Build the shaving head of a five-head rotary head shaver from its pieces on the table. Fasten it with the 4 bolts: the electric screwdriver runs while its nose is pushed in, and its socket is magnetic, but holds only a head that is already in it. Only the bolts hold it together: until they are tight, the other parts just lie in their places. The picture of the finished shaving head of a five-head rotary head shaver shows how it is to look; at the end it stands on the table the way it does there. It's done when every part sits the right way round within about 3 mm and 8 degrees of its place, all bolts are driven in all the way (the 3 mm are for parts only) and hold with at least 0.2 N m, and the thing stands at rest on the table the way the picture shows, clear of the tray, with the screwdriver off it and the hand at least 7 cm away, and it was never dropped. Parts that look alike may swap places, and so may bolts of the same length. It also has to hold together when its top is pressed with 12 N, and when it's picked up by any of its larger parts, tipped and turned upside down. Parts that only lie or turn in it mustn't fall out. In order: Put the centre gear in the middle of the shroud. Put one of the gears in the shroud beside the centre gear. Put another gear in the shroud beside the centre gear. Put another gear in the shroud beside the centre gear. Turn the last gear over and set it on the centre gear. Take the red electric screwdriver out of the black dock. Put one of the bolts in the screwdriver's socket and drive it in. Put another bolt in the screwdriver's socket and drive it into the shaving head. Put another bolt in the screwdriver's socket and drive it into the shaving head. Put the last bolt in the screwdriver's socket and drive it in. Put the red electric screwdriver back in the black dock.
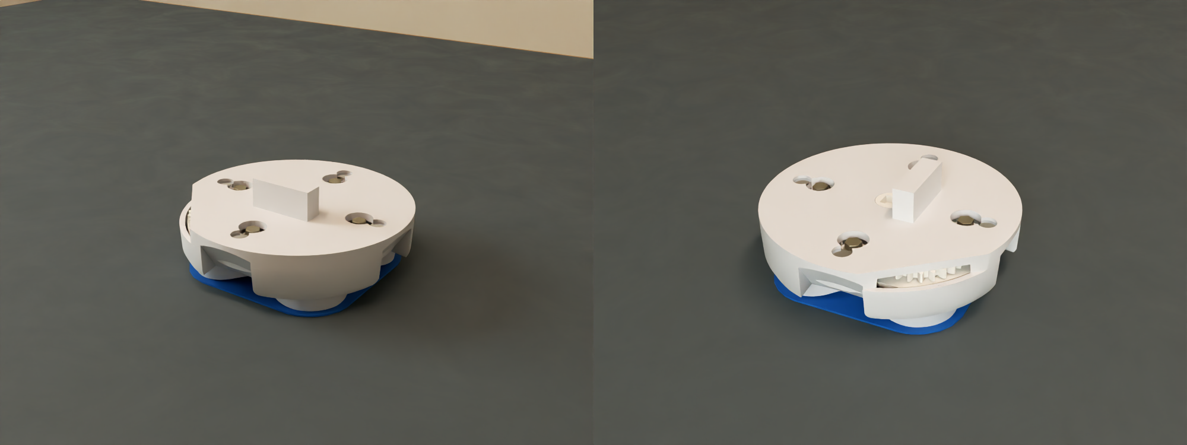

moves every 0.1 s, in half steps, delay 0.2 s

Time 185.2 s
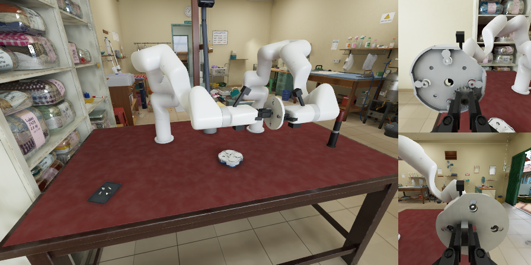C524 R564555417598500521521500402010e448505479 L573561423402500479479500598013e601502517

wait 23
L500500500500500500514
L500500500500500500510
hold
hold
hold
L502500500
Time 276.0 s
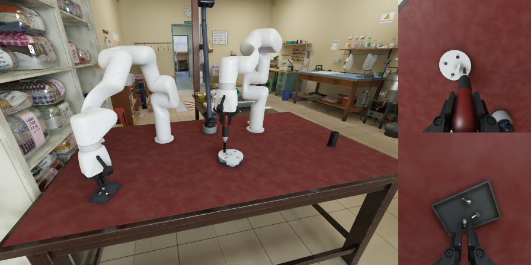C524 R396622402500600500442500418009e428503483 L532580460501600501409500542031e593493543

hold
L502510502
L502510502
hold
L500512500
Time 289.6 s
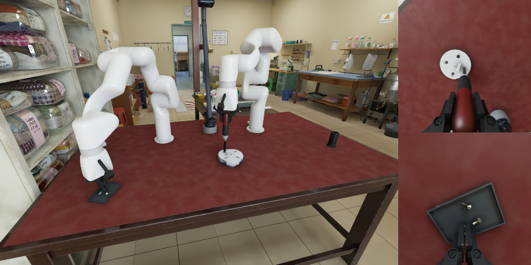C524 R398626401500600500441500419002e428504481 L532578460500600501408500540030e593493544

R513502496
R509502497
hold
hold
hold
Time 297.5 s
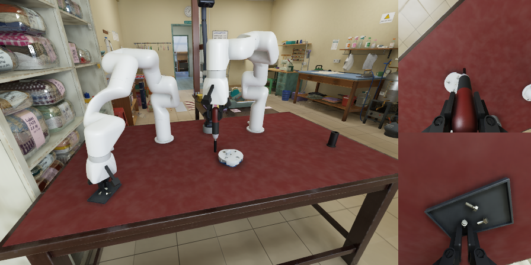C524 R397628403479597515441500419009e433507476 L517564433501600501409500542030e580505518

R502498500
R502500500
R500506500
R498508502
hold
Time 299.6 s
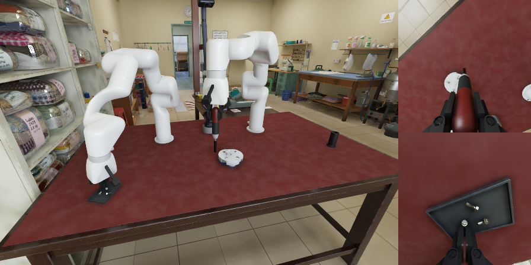C524 R397626404481597515442501419003e433506478 L517564433501600501409500542030e580505518

R562454519506492454500
R580454520504490442500
R589456522503488436500
R591458523502488431500
R599462526499490429500
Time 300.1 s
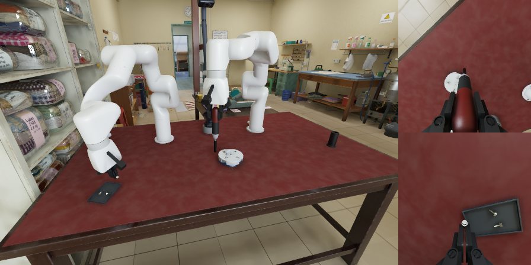C524 R413615408516597519453524415003e429501485 L517564433501600501409500542030e580505518

R599466526497492428500
R599472524494492430500
R595478523490492433500
R595482523487494439500
R593486523485494450500
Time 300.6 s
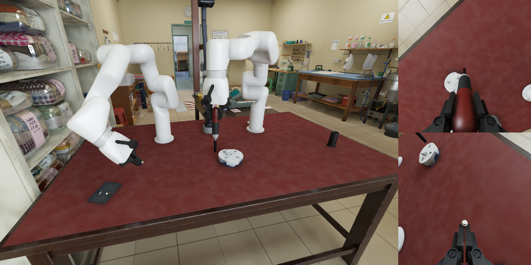C524 R439605415568570521484542411003e424502486 L517564433501600501409500542030e580505518

R593492525484492465500
R595500527482492476500
R593508525480492488500
R593514527479490494500
R592516529478488496500
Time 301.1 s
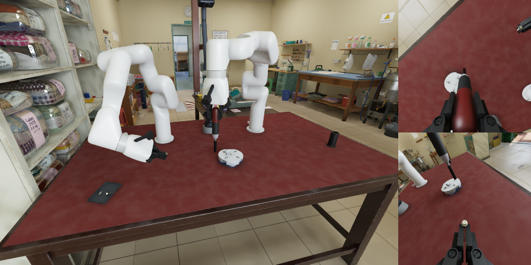C524 R464603422587546518504530405003e426501486 L517564433501600501409500542030e580505518

R589520526478490496500
R593526527478490496500
R589530526480490496500
R579528524482492497500
R571524521486494498500
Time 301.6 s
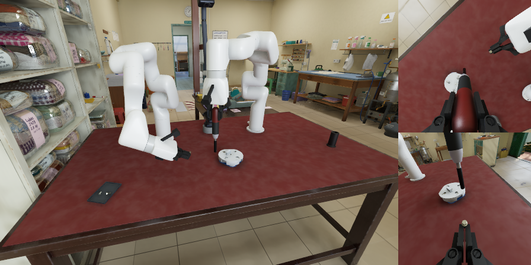C524 R490609430587545519516510402003e432500486 L517564433501600501409500542030e580505518

R568518516490496498500
R553510512
R535502506
R522500504498500500500
R510500502
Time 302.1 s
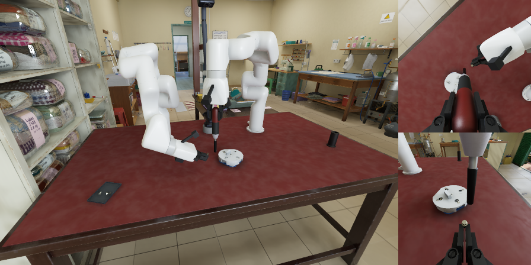C524 R508614434587545519521501402003e436502483 L517564433501600501409500542030e580505518

hold
hold
hold
hold
hold
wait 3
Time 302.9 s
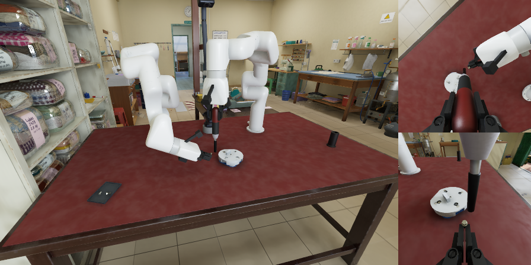C524 R509614435587545519521500402003e436502483 L517564433501600501409500542030e580505518

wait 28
L498498500
hold
L494500501
L491500503
L489500504
L489500502
L489502502
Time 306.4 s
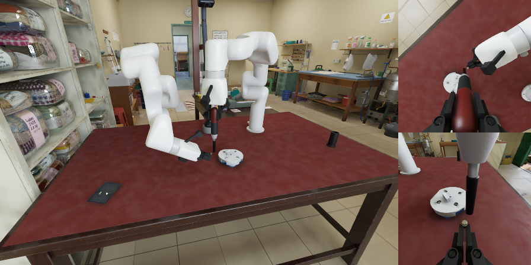C524 R509614435587545519521500402003e436502483 L515564434501600501409500543030e580505518

L489504502
L491502503
L491502504
hold
L498502502
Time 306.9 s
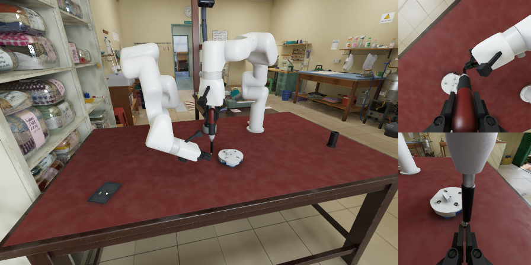C524 R509614435587545519521500402003e436502483 L512565435501600501409500542030e579506517

hold
hold
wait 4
L498500502
L498502502500492500500
L500504502500478500500
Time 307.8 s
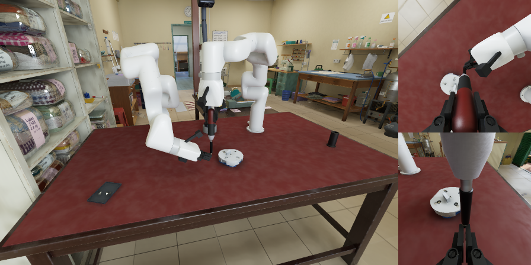C524 R509614435587545519521500402003e436502483 L512566435501600501409500542030e579506517

L502504500500466500500
R500498500 L502504498500462500500
L500504500500464500500
R500496500500500500500 L500504500500462500500
L500504500500462500500
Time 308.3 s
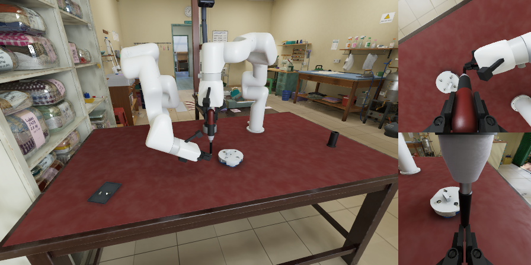C524 R509614435587545519521500402003e436502483 L512566435500600501402500518030e578506518

L502504500500464500500
L502504500500464500500
L500504500500462500500
R500498498 L500504500500462500500
L500502500500464500500
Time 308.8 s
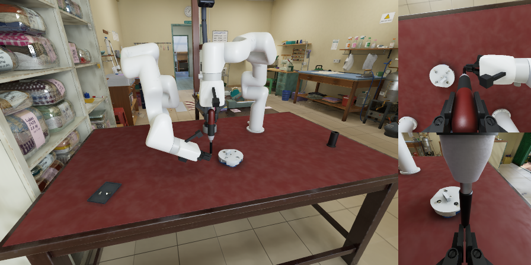C524 R509614435587546519521500402003e436501484 L512566435500600501402500482030e578506519

L500502502500464500500
L500500500500464502500
L500498500500462502500
L500500500500462500500
L500500502500464500500
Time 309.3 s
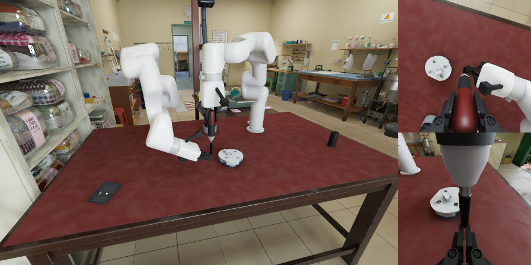C524 R509614434587546519521500402003e436501484 L513567435499600501416500446030e577505520

L500500500500462500500
L500500500500476500500
L500502500500506500500
L500502500500518502500
L500502500500512500500
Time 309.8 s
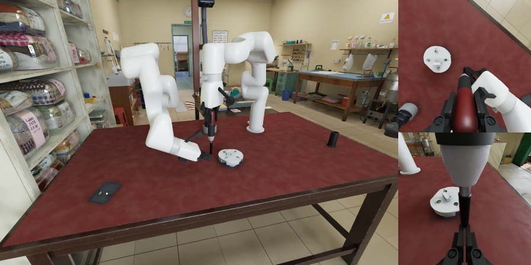C524 R509614434587546519521500402003e436501484 L512567435500600500431500428030e577505520

L500500500500504500500
hold
hold
hold
hold
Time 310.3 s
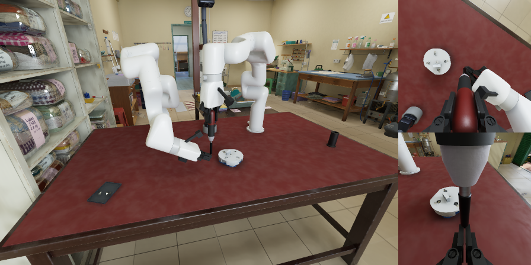C524 R509614434587546519521500402003e436501484 L513567435499600500426500433030e577505520

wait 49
R500500500500500500514
R500500500500500500506
hold
hold
hold
R496500499
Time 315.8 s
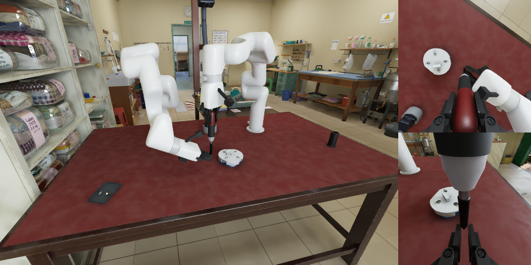C524 R509614434587546519521500402012e436501484 L513567435499600500426500433030e577505520

R492502499 L500494500
R480506496 L504490501
R467508494502502500500 L513488504
R448506486505504505500 L530488512
R434498482512504512500 L550494517
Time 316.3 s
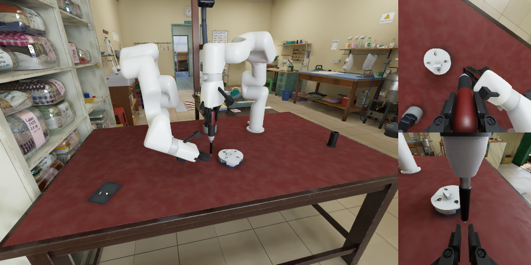C524 R503615433587546518520502402012e435502483 L515566436499600500426500433030e578504521

R425482476521510520500 L571500521
R417474475528514527503 L587508526
R410468472530518534503 L594512529
R408468469532522536503 L586514530
R406470471532524538497 L575518526
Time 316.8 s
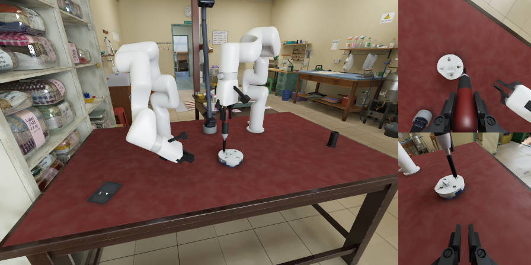C524 R484611427578560519506523403012e434498490 L534567442499600500426499433030e589496533

R404478470530526538500 L560522519
R404482468528528538500 L536522513
R404488468527530539500 L517518507
R404494466525530539500 L506510503
R404500466522532536500 L502504498
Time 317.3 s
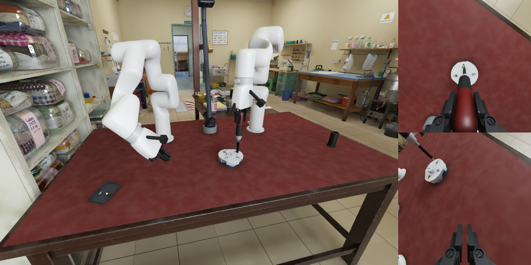C524 R457605419558579520469544416008e434497494 L547573447499600500426500433030e594493541

R400504466520534538500
R402508468517534540500
R404512468515536539500
R402516466511538539500
R404522466509538538500
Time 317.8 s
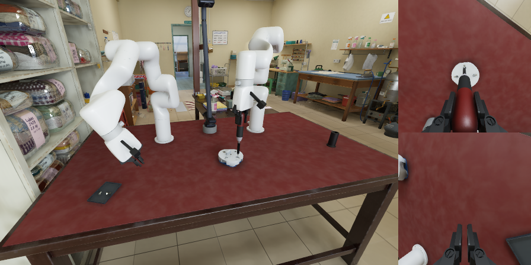C524 R430606409534592520429539441008e431499489 L547574446499600500426500433030e594493541

R404530468507538538500
R406536469505538538500e486522467
R412542472502536535500
R427544477501532531500
R447542480500524524500
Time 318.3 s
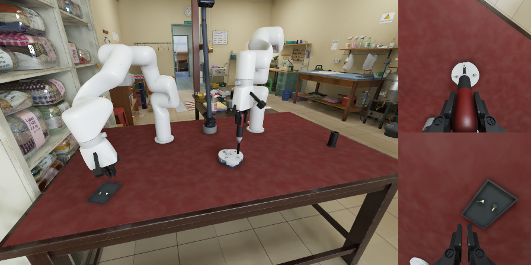C524 R404614401508598518404513474009e428505480 L547574447499600500426500433030e594493541

R468536486497514516500
R485532495499508508500
R498520498499502504500
hold
R500500498
